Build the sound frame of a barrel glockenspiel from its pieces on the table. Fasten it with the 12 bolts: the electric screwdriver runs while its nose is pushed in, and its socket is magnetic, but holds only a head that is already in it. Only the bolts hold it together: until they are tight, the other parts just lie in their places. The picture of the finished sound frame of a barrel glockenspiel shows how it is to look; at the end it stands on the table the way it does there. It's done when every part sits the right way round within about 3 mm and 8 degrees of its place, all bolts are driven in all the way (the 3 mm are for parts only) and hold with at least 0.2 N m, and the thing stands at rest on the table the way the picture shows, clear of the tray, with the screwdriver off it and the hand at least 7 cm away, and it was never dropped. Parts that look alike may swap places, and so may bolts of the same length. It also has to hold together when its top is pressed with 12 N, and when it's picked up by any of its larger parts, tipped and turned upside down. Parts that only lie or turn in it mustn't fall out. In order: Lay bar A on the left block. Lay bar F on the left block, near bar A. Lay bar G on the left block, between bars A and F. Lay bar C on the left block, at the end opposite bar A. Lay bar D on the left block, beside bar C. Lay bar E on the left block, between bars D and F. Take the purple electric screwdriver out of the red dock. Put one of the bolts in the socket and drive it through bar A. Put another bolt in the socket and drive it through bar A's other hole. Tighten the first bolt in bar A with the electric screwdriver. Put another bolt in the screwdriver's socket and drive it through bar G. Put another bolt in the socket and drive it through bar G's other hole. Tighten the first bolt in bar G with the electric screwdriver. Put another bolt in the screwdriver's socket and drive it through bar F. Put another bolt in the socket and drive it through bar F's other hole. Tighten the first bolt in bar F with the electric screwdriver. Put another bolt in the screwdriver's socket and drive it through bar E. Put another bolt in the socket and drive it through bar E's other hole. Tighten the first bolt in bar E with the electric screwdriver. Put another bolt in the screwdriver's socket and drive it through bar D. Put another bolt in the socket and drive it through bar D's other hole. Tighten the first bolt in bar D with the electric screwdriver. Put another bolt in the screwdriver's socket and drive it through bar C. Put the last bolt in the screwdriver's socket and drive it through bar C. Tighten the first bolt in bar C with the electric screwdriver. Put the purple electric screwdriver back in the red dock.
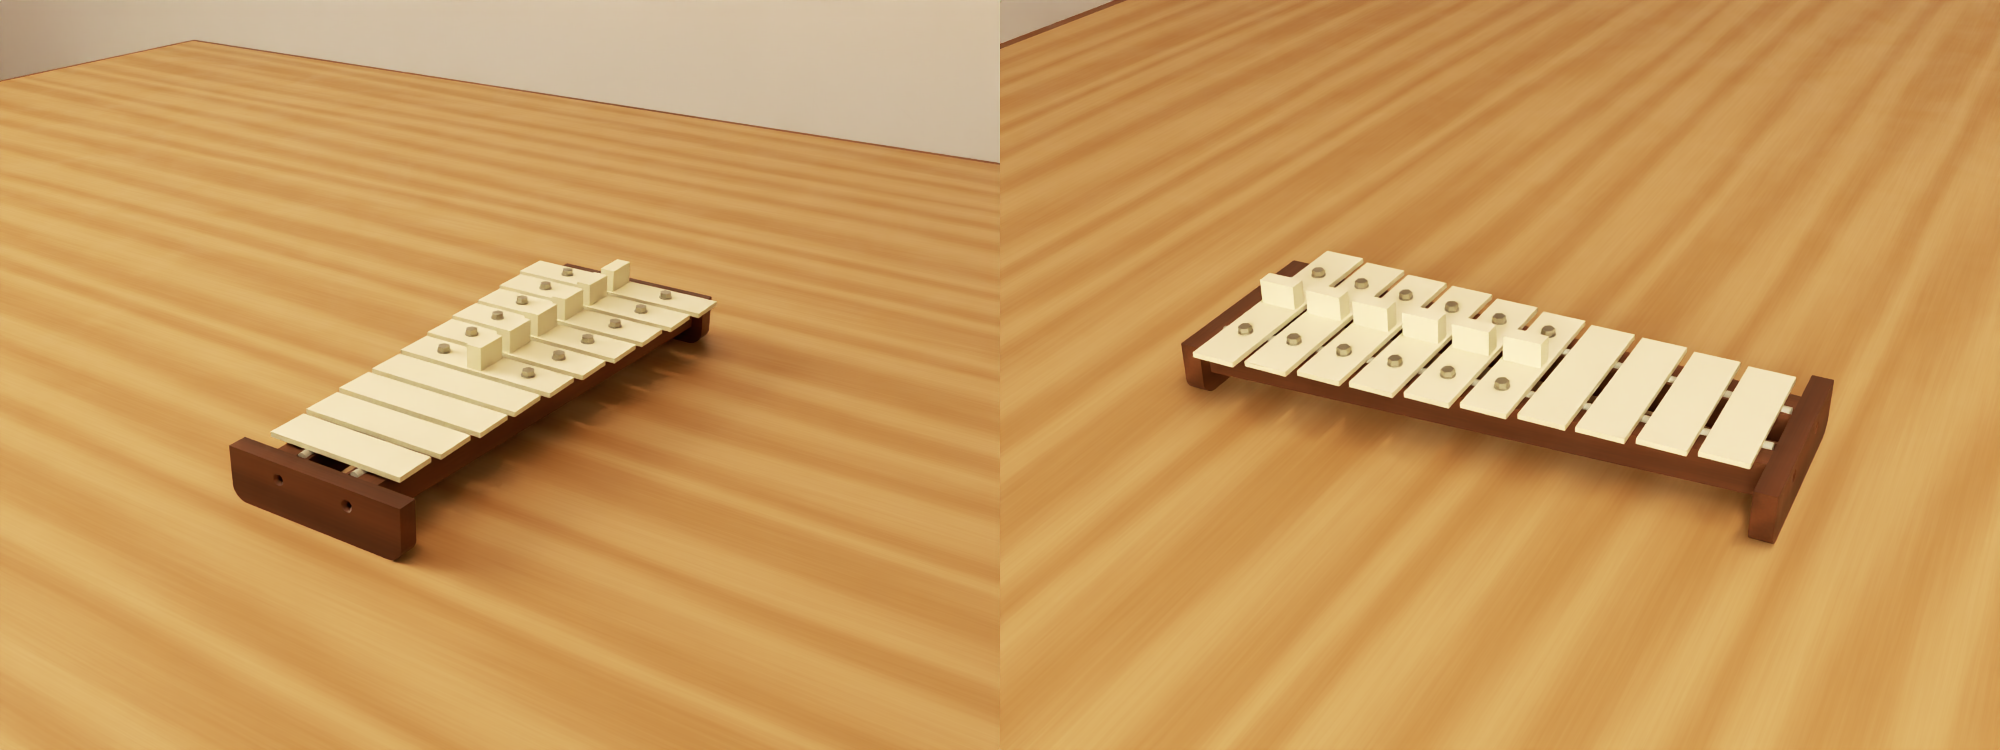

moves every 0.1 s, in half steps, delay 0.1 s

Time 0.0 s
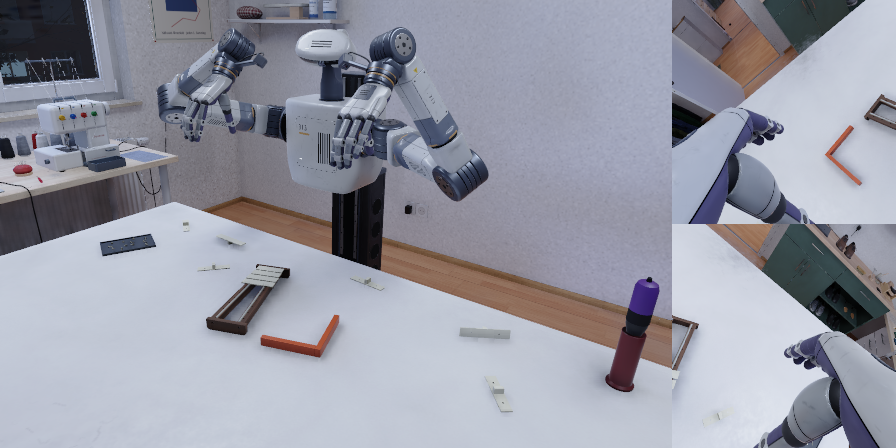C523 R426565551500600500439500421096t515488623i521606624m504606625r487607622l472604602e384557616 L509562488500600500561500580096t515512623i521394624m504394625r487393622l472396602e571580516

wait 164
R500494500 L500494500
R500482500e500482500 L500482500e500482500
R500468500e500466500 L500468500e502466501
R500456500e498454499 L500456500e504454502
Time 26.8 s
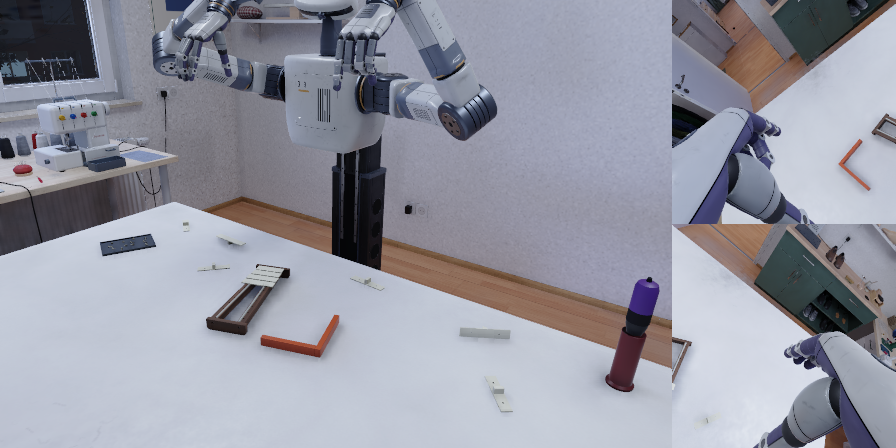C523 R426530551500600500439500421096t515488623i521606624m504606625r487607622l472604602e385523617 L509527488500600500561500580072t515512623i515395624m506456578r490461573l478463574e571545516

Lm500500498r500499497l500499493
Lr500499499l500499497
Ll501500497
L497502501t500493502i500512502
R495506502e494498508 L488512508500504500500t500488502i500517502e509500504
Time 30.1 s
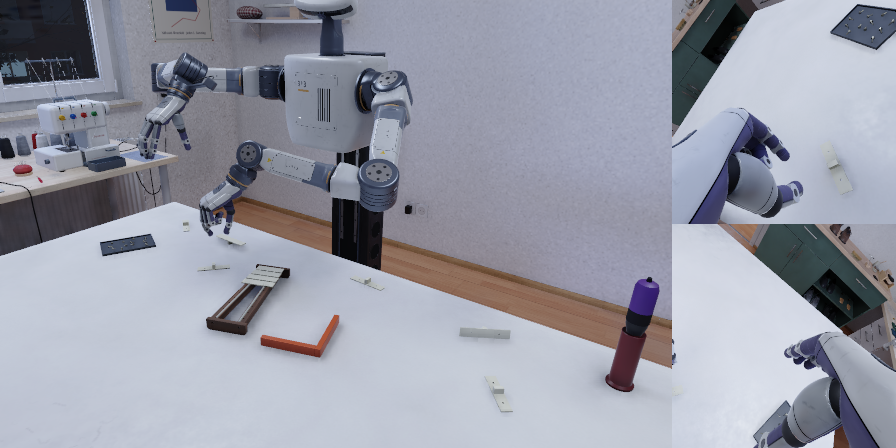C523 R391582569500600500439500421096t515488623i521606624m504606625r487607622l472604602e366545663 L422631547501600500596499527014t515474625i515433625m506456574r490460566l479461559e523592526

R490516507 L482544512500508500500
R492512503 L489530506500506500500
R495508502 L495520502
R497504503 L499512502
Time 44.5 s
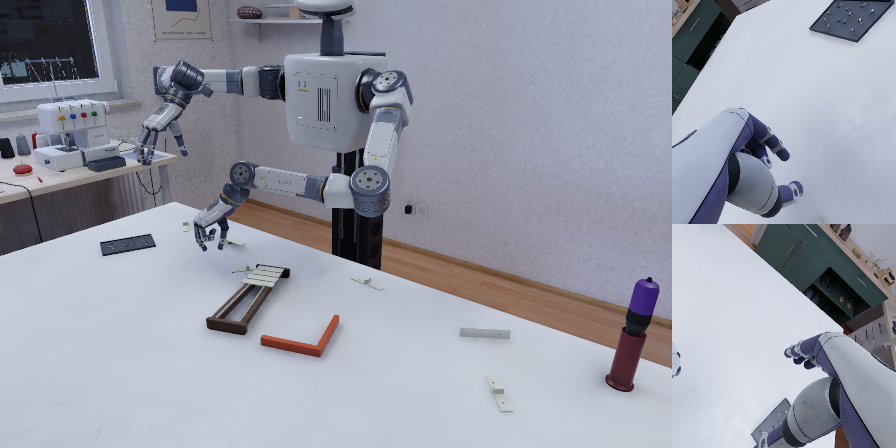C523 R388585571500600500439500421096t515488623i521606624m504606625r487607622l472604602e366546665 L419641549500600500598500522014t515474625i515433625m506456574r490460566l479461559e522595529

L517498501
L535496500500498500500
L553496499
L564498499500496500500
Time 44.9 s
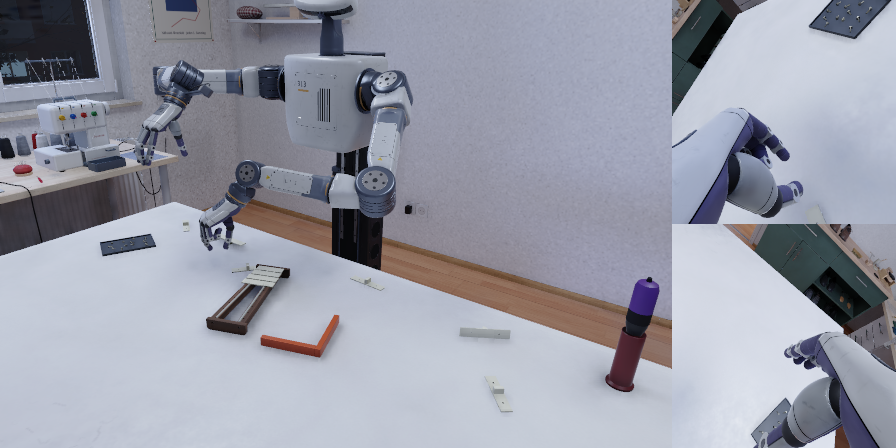C523 R388585571500600500439500421096t515488623i521606624m504606625r487607622l472604602e366546665 L426640549500600500597500523014t515474625i515433625m506456574r490460566l479461559e528595527

L564502498e562496488
L560504498500496500500
L548504499
L535504500
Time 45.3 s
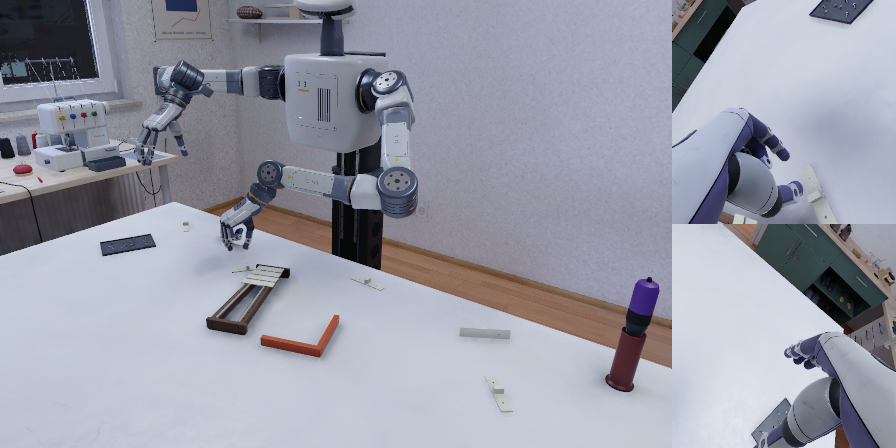C523 R388585571500600500439500421096t515488623i521606624m504606625r487607622l472604602e366546665 L438640549500600500597500525014t515474625i515433625m506456574r490460566l479461559e540595526

L522502499
L513502499
L507502499
hold
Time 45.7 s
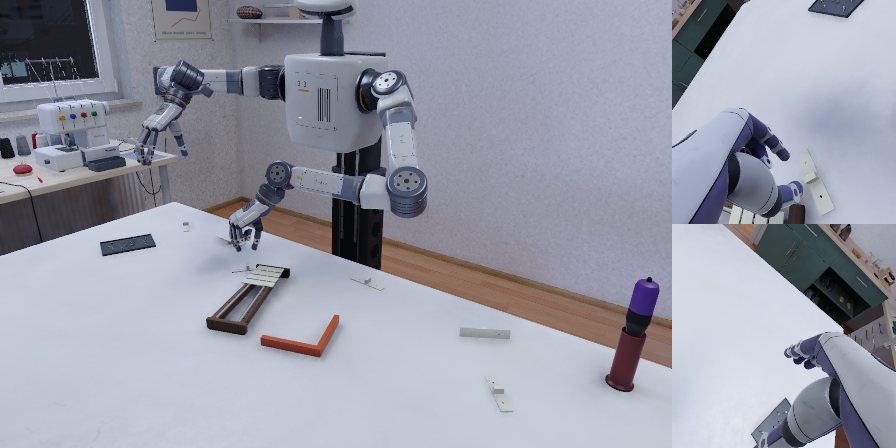C523 R388585571500600500439500421096t515488623i521606624m504606625r487607622l472604602e366546665 L442641549500600500597500525014t515474625i515433625m506456574r490460566l479461559e544595526

hold
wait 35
L500504500
L500510500
L500520500
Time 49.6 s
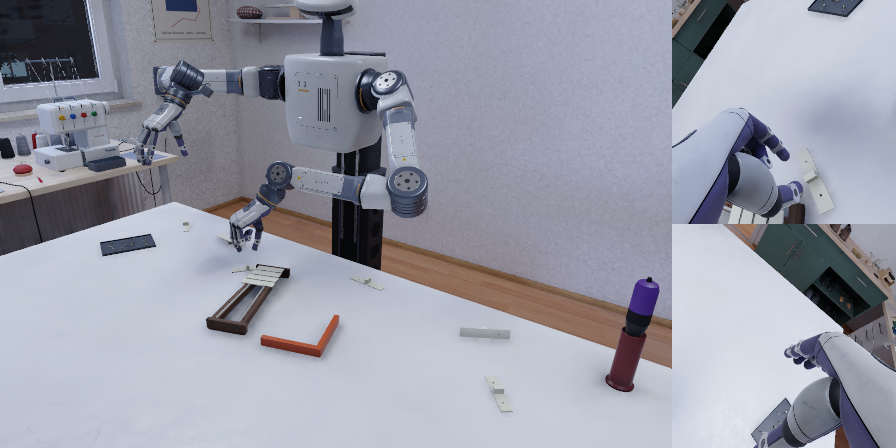C523 R388585571500600500439500421096t515488623i521606624m504606625r487607622l472604602e366546665 L442642549500600500597500525014t515474625i515433625m506456574r490460566l479461559e544595526

L498530499
L498536499
L500536500
L502532501
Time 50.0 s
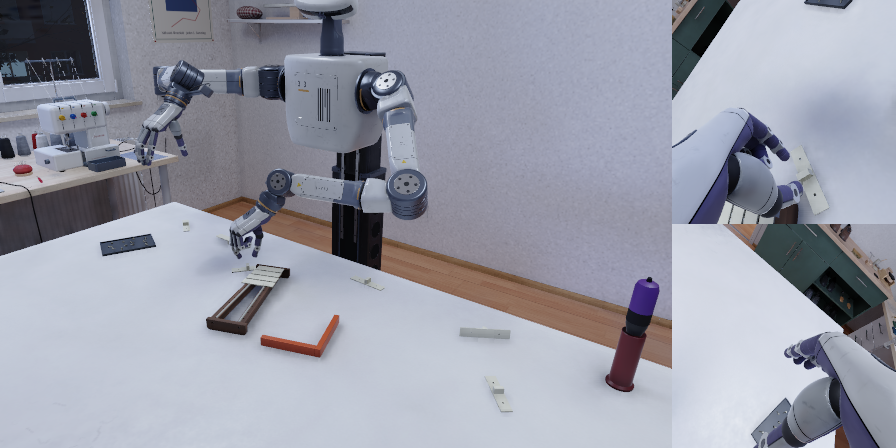C523 R388585571500600500439500421096t515488623i521606624m504606625r487607622l472604602e366546665 L442648549500600500597500525014t515474625i515433625m506456574r490460566l479461559e544598528

L502524501
L502520501
L500512500
L498508499
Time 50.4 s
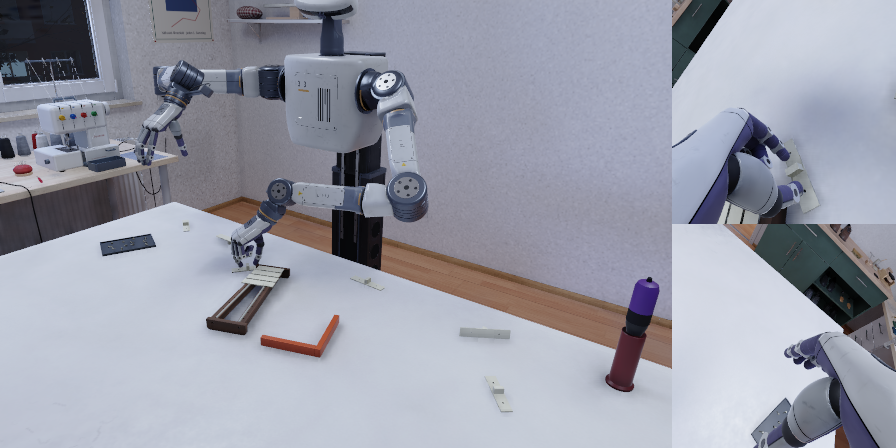C523 R388585571500600500439500421096t515488623i521606624m504606625r487607622l472604602e366546665 L442653549500600500597500525014t515474625i515433625m506456574r490460566l479461559e545599529

L499504497
hold
hold
Lt500494500i500503500
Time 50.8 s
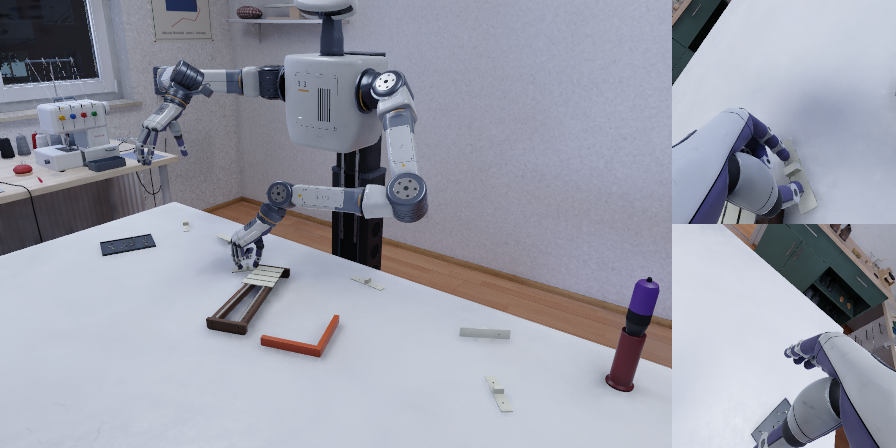C523 R388585571500600500439500421096t515488623i521606624m504606625r487607622l472604602e366546665 L442654548500600500597500525014t515474625i515433625m506456574r490460566l479461559e545600530

Li500504500
Lt500494500
Lt500495500i500504500
Lt500495500i500504500
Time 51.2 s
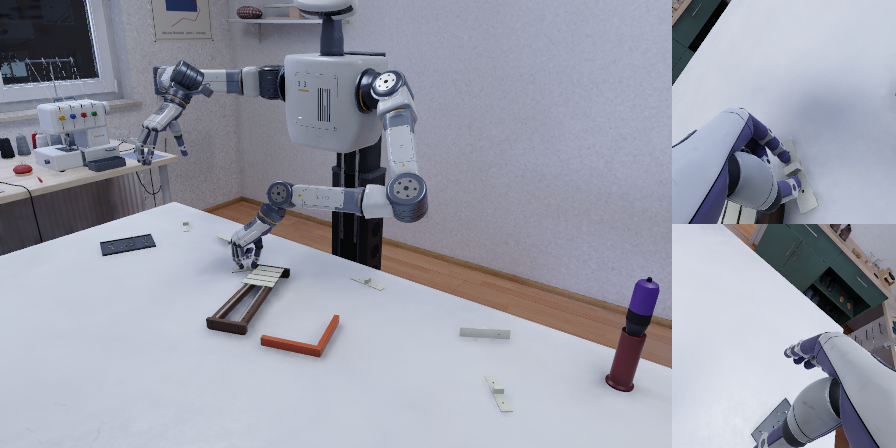C523 R388585571500600500439500421096t515488623i521606624m504606625r487607622l472604602e366546665 L442654548500600500597500525006t515467625i515437625m506456574r490460566l479461559e545600530

Lt500495500i500504500
Lt500495500i501504500
Lt500495500i501504500
Lt500500499i501504500
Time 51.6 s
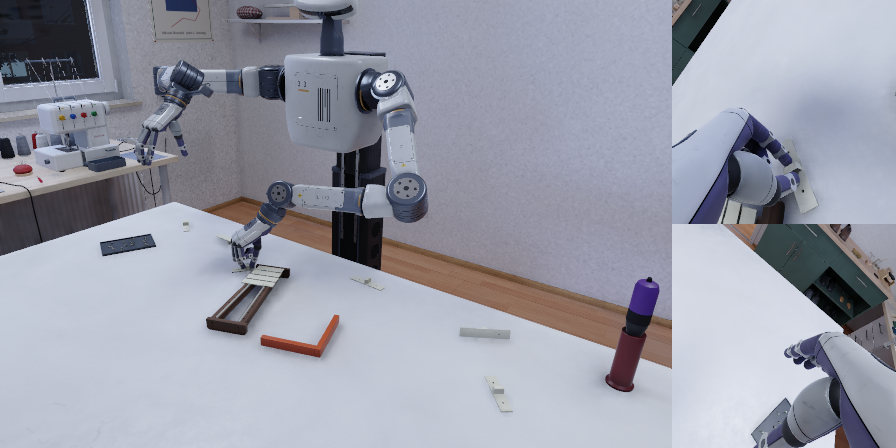C523 R388585571500600500439500421096t515488623i521606624m504606625r487607622l472604602e366546665 L442654548500600500597500525000t515463625i516442625m506456574r490460566l479461559e545600530

Li500504500
Lt500494498i500503499m500500499
Lt501489497i501506497m500500497r500500497l500499498
Li501505498l501500497
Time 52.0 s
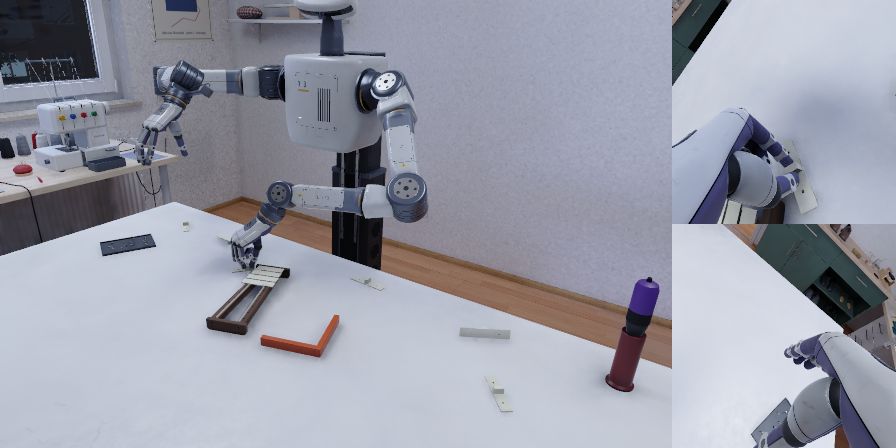C523 R388585571500600500439500421096t515488623i521606624m504606625r487607622l472604602e366546665 L442654548500600500597500525000t515462624i516443625m506456573r490460565l479461559e545600530

Lt501491498i501506498m500500497
Lt501493499i501508498m500500497r500500497l501500498
Lm500500497l500500498
Lt501493498m500500497r500500497l500500498
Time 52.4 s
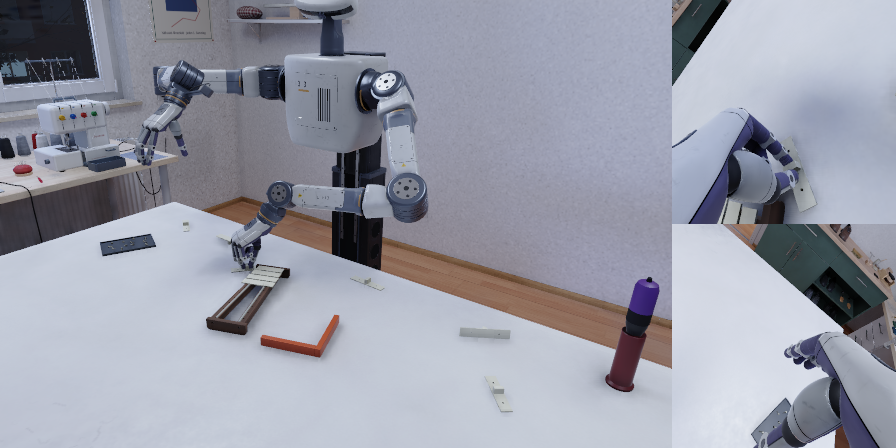C523 R388585571500600500439500421096t515488623i521606624m504606625r487607622l472604602e366546665 L442654548500600500597500525000t515461625i516442626m506456570r491460562l479461556e545600530

Li501507497m500500497r500500497l500500498
Lm500500497l500499498
Lm500500497r499499498
Ll500499499
Lm500499498l500499499
L500494500r500499499
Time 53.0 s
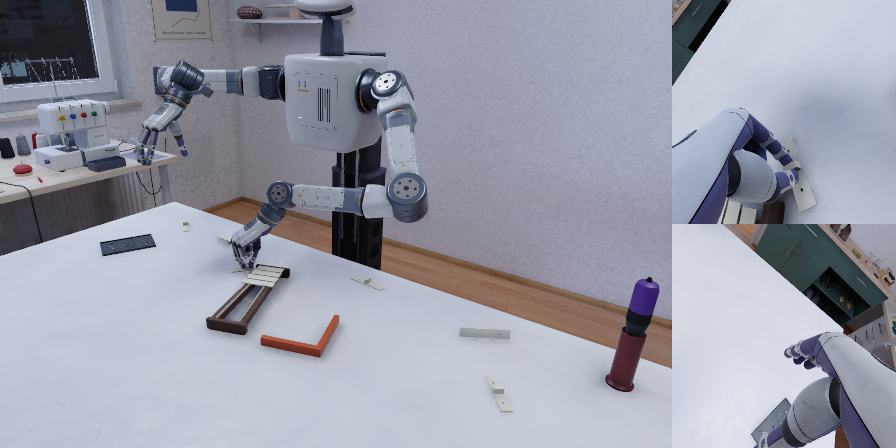C523 R388585571500600500439500421096t515488623i521606624m504606625r487607622l472604602e366546665 L442654548500600500597500525000t515460625i516442625m507456565r490459558l478460553e545600530

L496476498
L490456493r500499499e489478480
L479436484499506502500
L467430470502512501500
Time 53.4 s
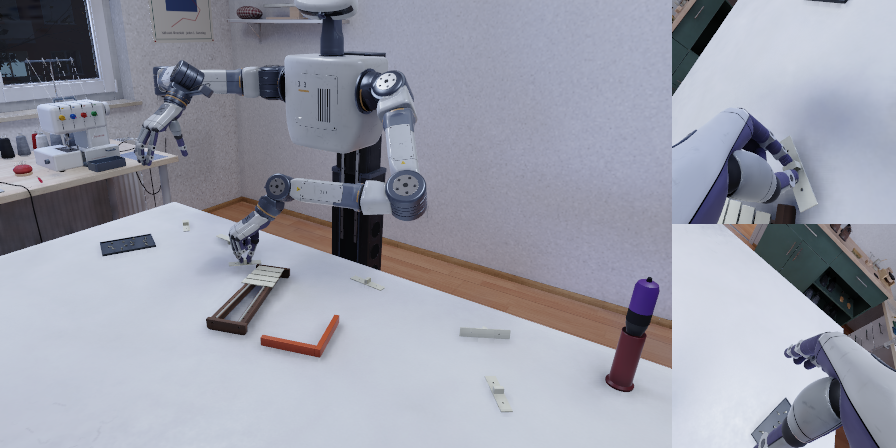C523 R388585571500600500439500421096t515488623i521606624m504606625r487607622l472604602e366547665 L440645547500600500597500524000t515460625i516442625m507455564r490458557l478459552e542595526

L457430455502516501500
L453436438499518502500
L456446422499522502500
L473460412501526503500t500494498
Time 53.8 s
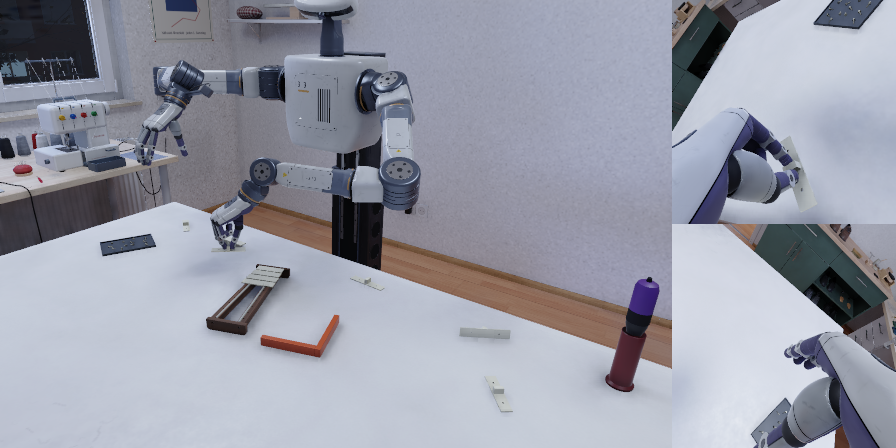C523 R388585571500600500439500421096t515488623i521606624m504606625r487607622l472604602e366546665 L430632534499600500599501510000t515460625i516442625m507455564r490458557l478459552e536585520

L506476407501530503500
L542496414500530504500i501508498
L573514427500528504500t501493498
L583530449501524503500
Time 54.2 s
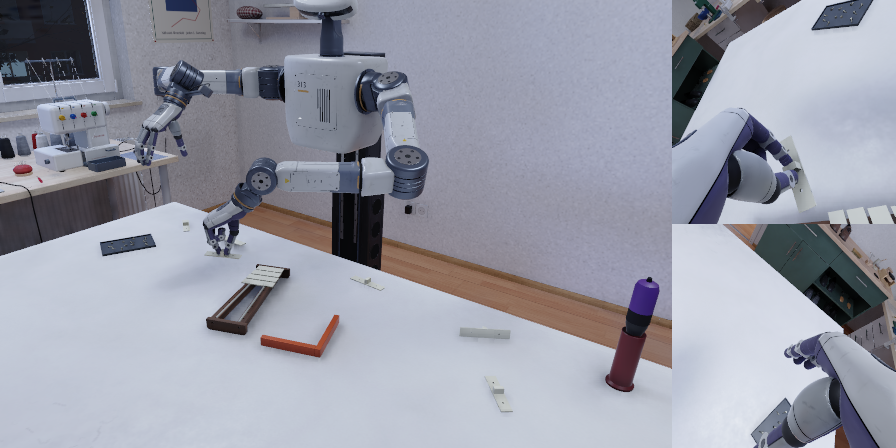C523 R388585570500600500439500421096t515488623i521606624m504606625r487607622l472604602e366546665 L437630516497600501599503489000t515461625i516442625m507455564r490458557l478459552e544580517

L574540467499520502500
L554542482499514502500
L539542491500510500500
L524536495500508500500
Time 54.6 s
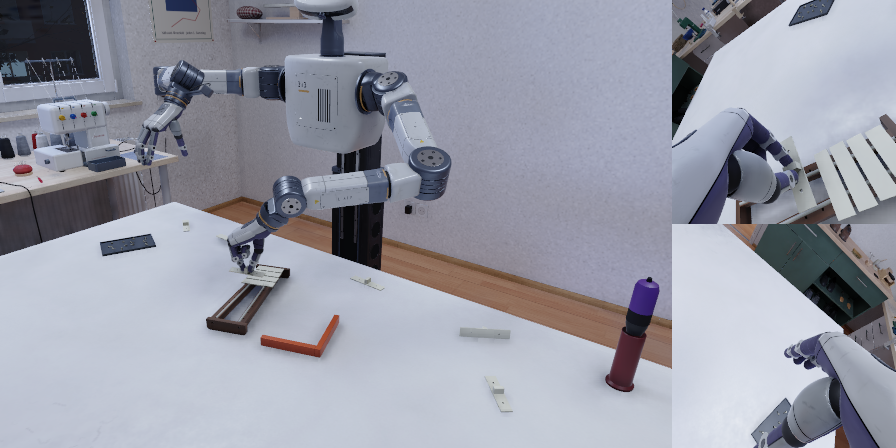C523 R388585571500600500439500421096t515488623i521606624m504606625r487607622l472604602e366547665 L450639511496600501597504478000t515461625i516442625m507455564r490458557l478459552e554581519

L510526498
L503518499
L500510500e496496498
hold
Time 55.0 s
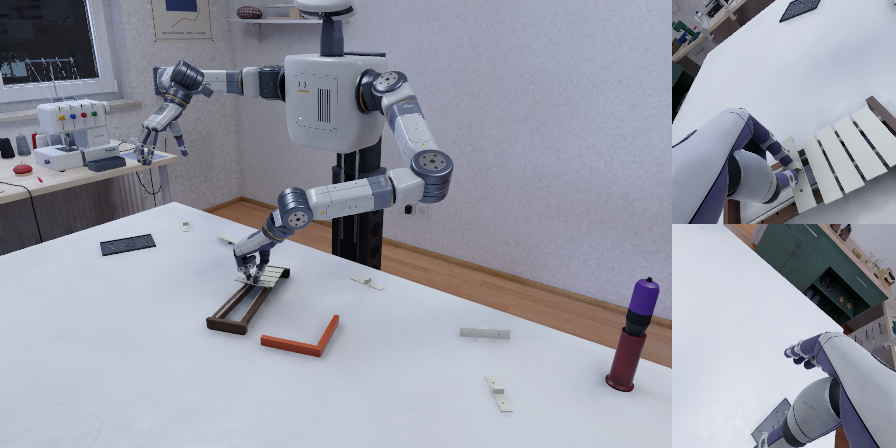C523 R388585571500600500439500421096t515488623i521606624m504606625r487607622l472604602e366546665 L452643511496600501597505476000t515461625i516442625m507455564r490458557l478459552e555583520

hold
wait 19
L500502500501500498500
L500506500
L500508500500498496500
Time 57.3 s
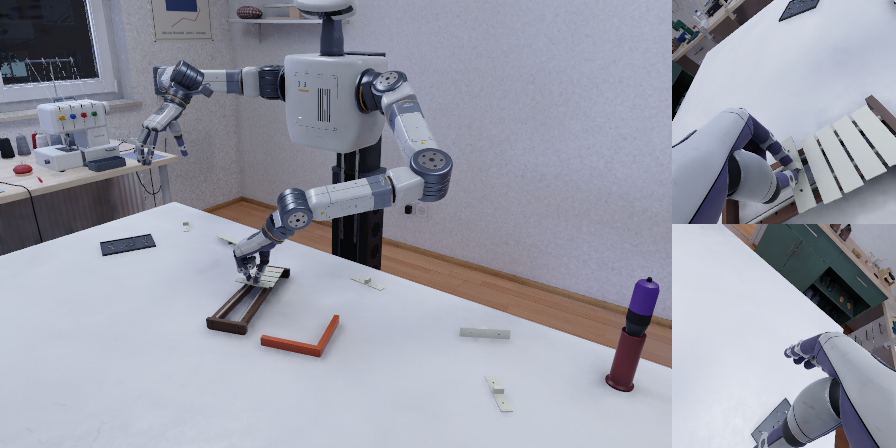C523 R388585571500600500439500421096t515488623i521606624m504606625r487607622l472604602e366546665 L452644511496600501597504476000t515461625i516442625m507455564r490458557l478459552e554582520

L500510500499498493500
L500510500501498494500
L500512500501498494500
L500510500
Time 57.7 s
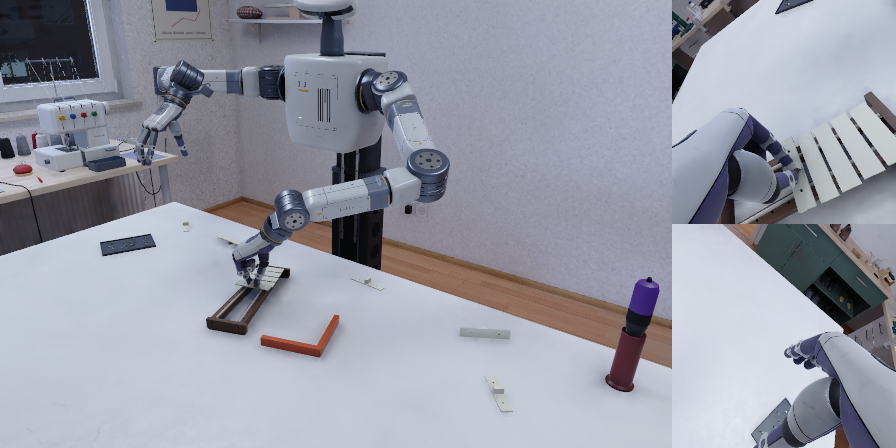C523 R388585571500600500439500421096t515488623i521606624m504606625r487607622l472604602e366546665 L452646511500600502597500477000t515461625i516442625m507455564r490458557l478459552e552583520

L500508500
hold
L500504500
Lt502494498
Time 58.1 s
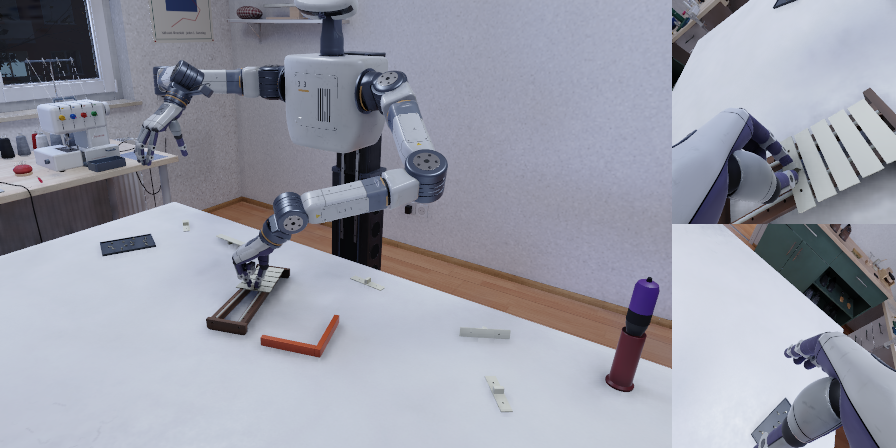C523 R388585571500600500439500421096t515488623i521606624m504606625r487607622l472604602e366546665 L452647510501600501597499478000t515461625i516442625m507455564r490458557l478459552e552583520

hold
hold
hold
Lt501493498
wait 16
Lt501494499i501506498
Lt500498499i500503499
Lt500501500i500499500
Lt500503500i500497500
Lt500505500i499495500
Lt500509500i499492500m500500502r500501502l500501502
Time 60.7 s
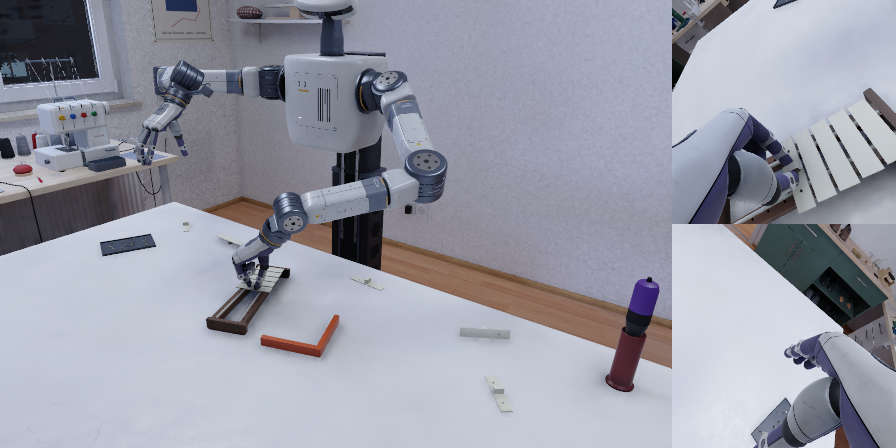C523 R388585571500600500439500421096t515488623i521606624m504606625r487607622l472604602e366546665 L452647510501600501597499478000t515463625i516441625m507455564r490458557l478459552e552583520

Lt500510499i499492500m500503504r500501504l501502503
Lt500509499i499492500m500502505l500501505
Li499494501m500500503
Lt500500501i499494501m500500502r500500502l500500503
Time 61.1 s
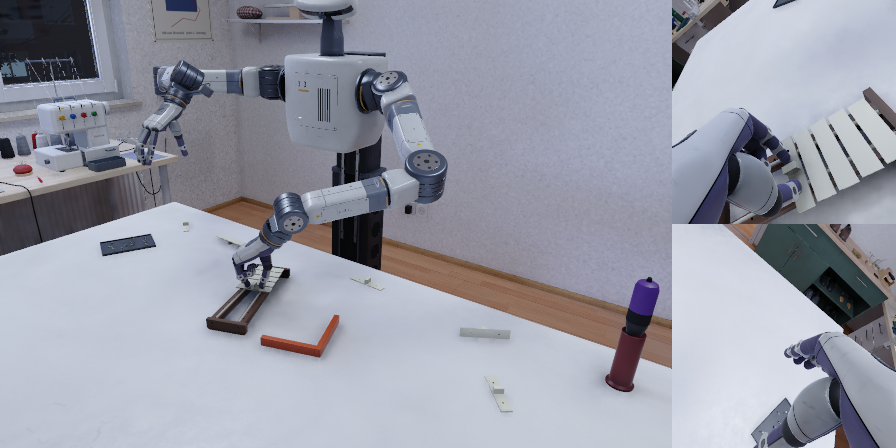C523 R388585571500600500439500421096t515488623i521606624m504606625r487607622l472604602e366546665 L452647510501600501597499478013t515473624i515435625m507457569r490459561l478461557e552583520

Lt500497501m500500502r500500502
Lm500500502r500500502l501500502
Li499497501m500500502r500500502
Li500498501m499499504r500501503
Lt501494498i501504499m499500502r500500501
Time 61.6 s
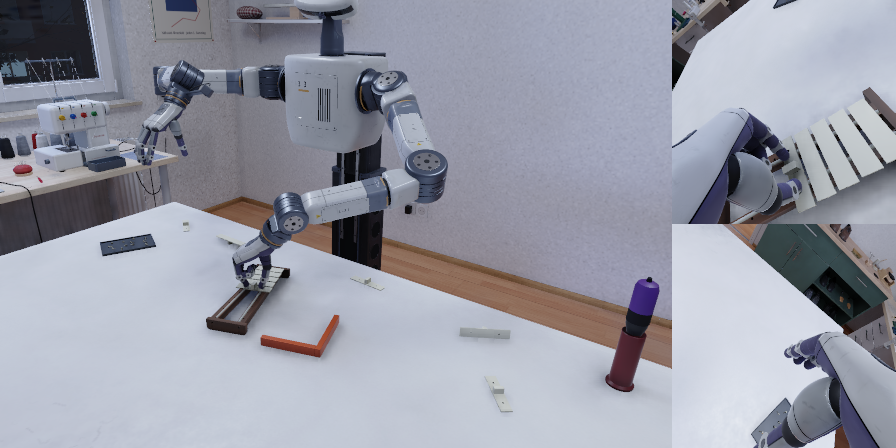C523 R388585571500600500439500421096t515488623i521606624m504606625r487607622l472604602e366546665 L452647511501600501597499478011t515471625i515433625m507457571r490459564l479461559e552583520

Lt501492498i501507498m500499498r500500498l500500497
Lm500500497
Lm500500497r500500497
Li500502500m500500497r500500497l501499498
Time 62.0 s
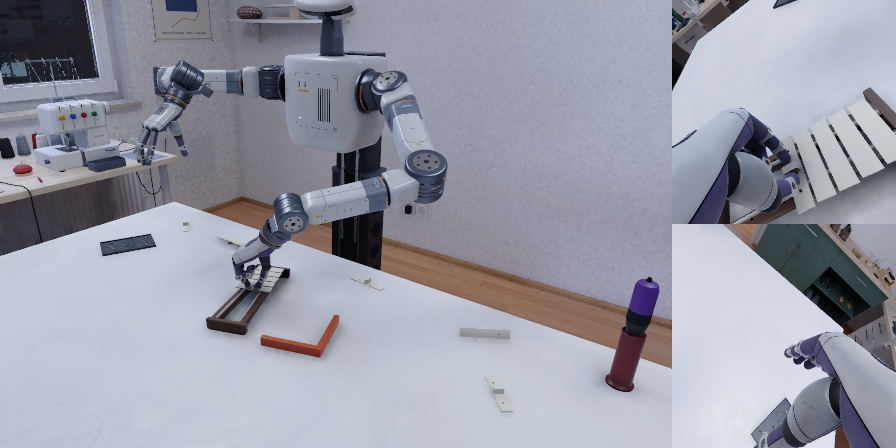C523 R388585571500600500439500421096t515488623i521606624m504606625r487607622l472604602e366546665 L452647511501600501597499478001t516464623i516438624m506457570r490460563l479460557e552583520

Lm500500497l501499498
Li500501500m500500497r500500497l500499498
Li500502500m500500497r500499497l500500498
Lt500501500i500501500m500499498l500500498
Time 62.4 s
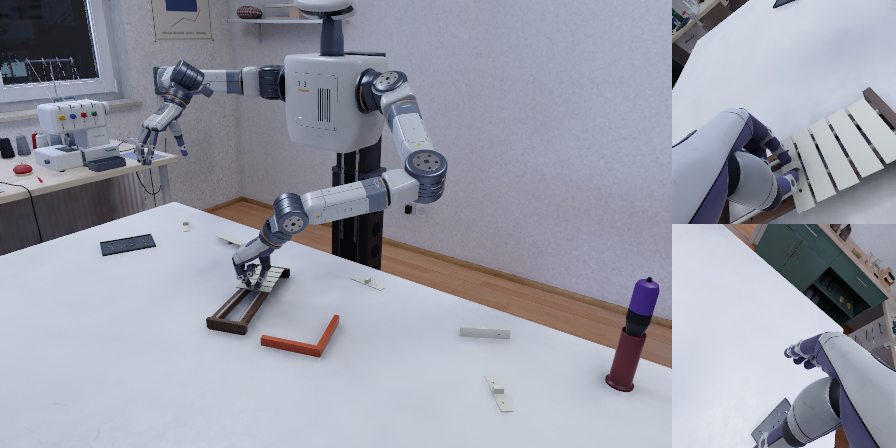C523 R388585571500600500439500421096t515488623i521606624m504606625r487607622l472604602e366546665 L452647511502600501597499478000t516463623i516440624m506457567r490459560l479459554e552583520

hold
Lt500502501i500499501m500500501r500499500
Lt499507502i499495502m500500504r500501504l500501503
Lm500502506
Li498494502m500502505
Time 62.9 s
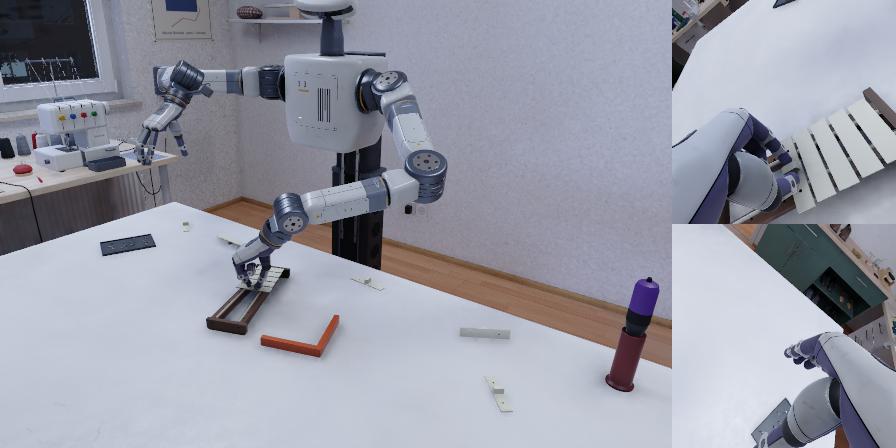C523 R388585571500600500439500421096t515488623i521606624m504606625r487607622l472604602e366546665 L452647510501600501597499478004t515467624i516440625m506456567r490459560l479460554e552583520

Li499494501m500501504r500500502l500500502
Lr500500502
Li499495501l500500502
Lm500499502r500500502
Li499496501r500500502l500500502
Lr500500502l501500502
hold
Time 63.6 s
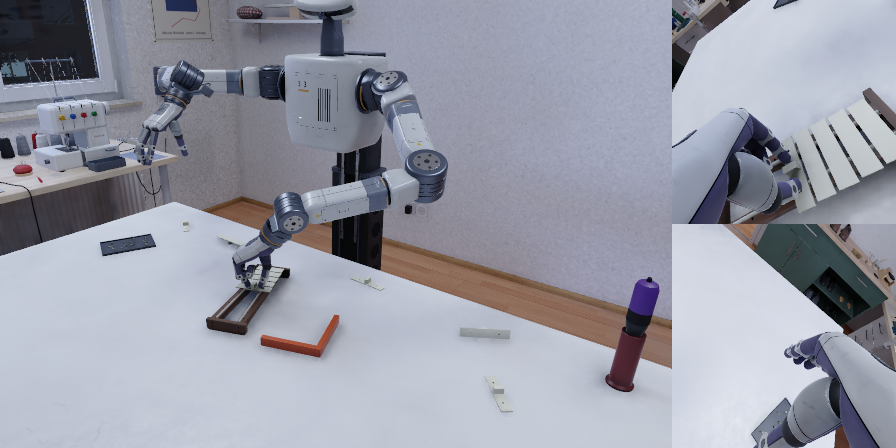C523 R388585571500600500439500421096t515488623i521606624m504606625r487607622l472604602e366546665 L452647510501600501597499478009t515470625i515436626m507457574r490460565l479461559e552583520

hold
hold
hold
hold
hold
Li499496500
hold
hold
hold
hold
hold
Li499498501
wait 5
Li499498501
hold
Li499498500
hold
hold
hold
Li499499500
hold
hold
hold
hold
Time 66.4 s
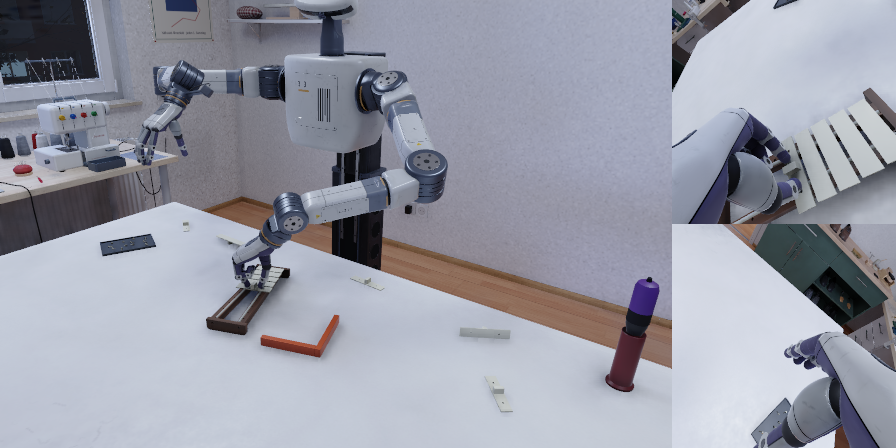C523 R388585571500600500439500421096t515488623i521606624m504606625r487607622l472604602e366546665 L452647511501600501597499478009t515470625i515437626m507457574r490460566l479461560e552583520

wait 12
Li500500501
hold
hold
hold
hold
Li499499500
Li499499499
hold
Li500499499
hold
hold
hold
hold
hold
Li500500501
hold
Lt501500500
hold
hold
hold
Lt499500500i499499500
L502500501500502500500
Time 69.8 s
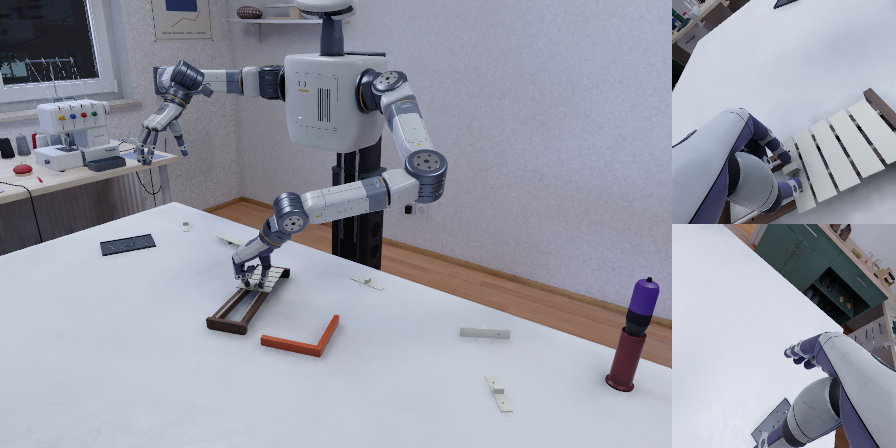C523 R388585571500600500439500421096t515488623i521606624m504606625r487607622l472604602e366546665 L452647510501600501597499478009t515470625i515436626m507457574r490460566l479461560e552583520

L504484502500504500500
L510464502500506500500t500501500
L526442505500514500500
L547436512500522500500i500499500
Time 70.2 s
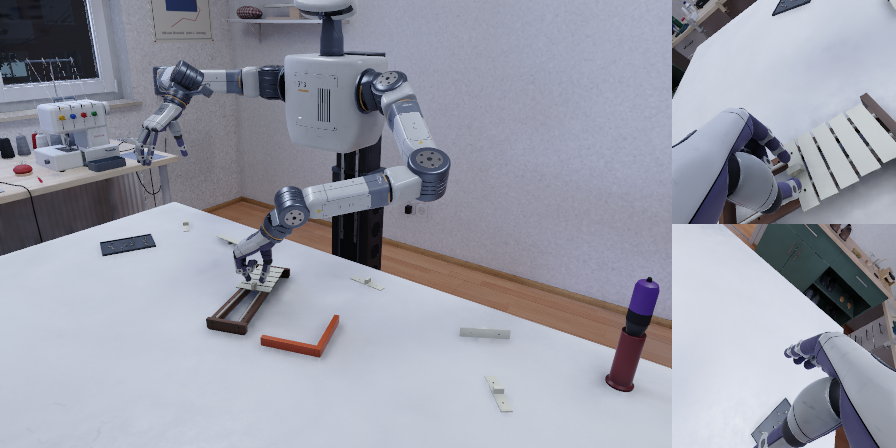C523 R388585570500600500439500421096t515488623i521606624m504606625r487607622l472604602e366546665 L455640511501600501596499472010t515471625i515436626m507457574r490460566l479461560e555580519

L568440519499528502500
L585450524500532500500t500501500
L595464527500530500500
L599476528502528501500t500501500i500499500
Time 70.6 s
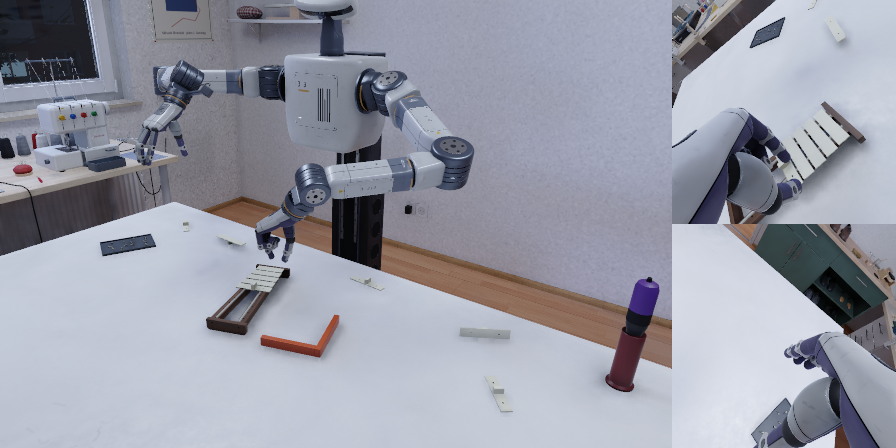C523 R388585571500600500439500421096t515488623i521606624m504606625r487607622l472604602e366546665 L471629516500600500588500452011t515472625i515435626m507457574r490460566l479461560e570573520

L604486528502526501500
L605492529500524500500t500501500i500498500
L605502529501520498500
L604510526503514499500t501502500
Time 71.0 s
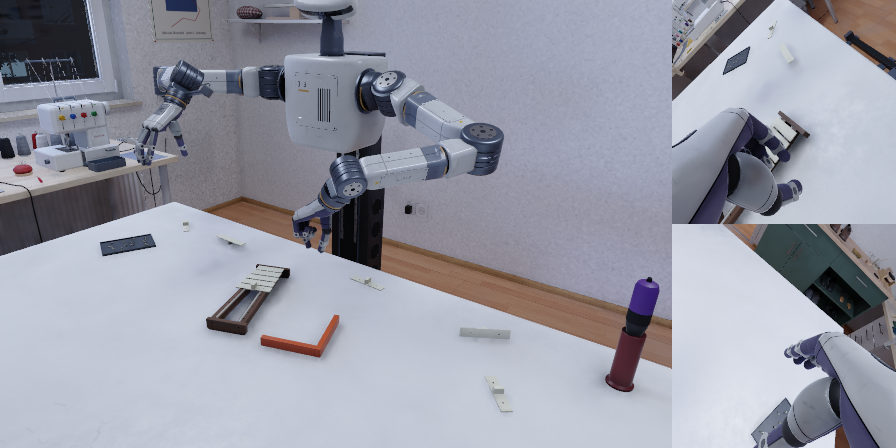C523 R388585571500600500439500421096t515488623i521606624m504606625r487607622l472604602e366546665 L494627522500600500578500438012t515473625i515434626m507457574r490460566l479461560e587566527

L605520524
L597528523500502500500t500501500
L583532521
L565534516
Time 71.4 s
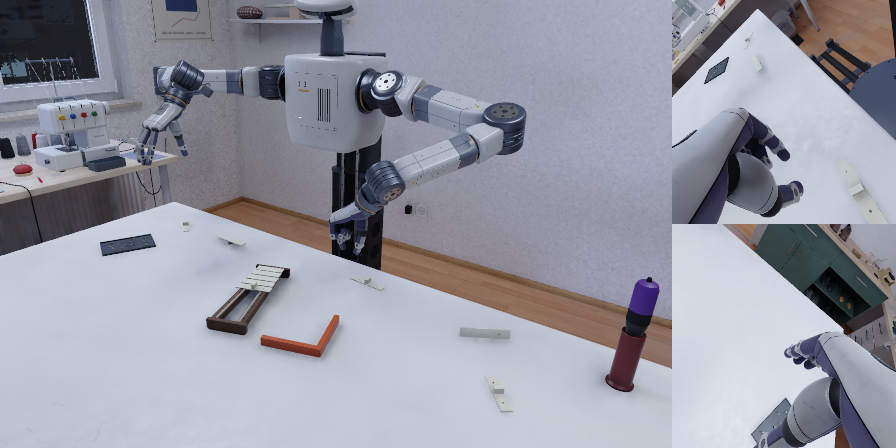C523 R388585571500600500439500421096t515488623i521606624m504606625r487607622l472604602e366546665 L514632528500600500576500435014t515474625i515433626m507457574r490460566l479461560e601555536

L544534510
L528534506
L516528503
L508520501
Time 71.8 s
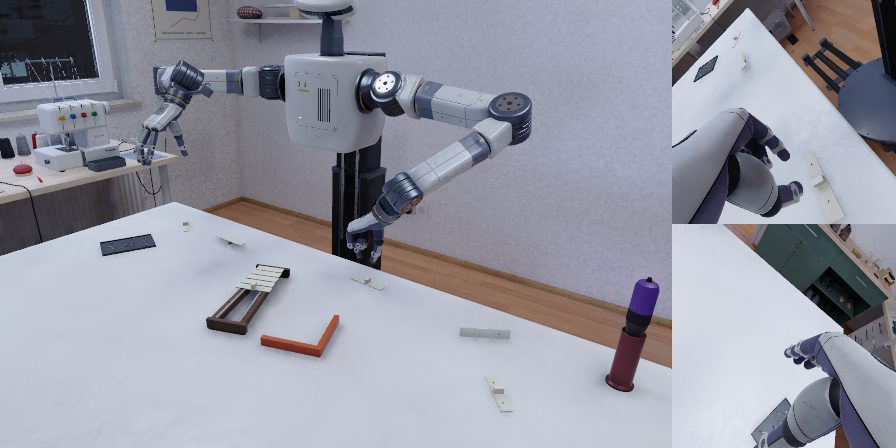C523 R388585571500600500439500421096t515488623i521606624m504606625r487607622l472604602e366546665 L521639529500600500576500435014t515474625i515433626m507457574r490460566l479461560e603553538

L502512501
L500506500
hold
hold
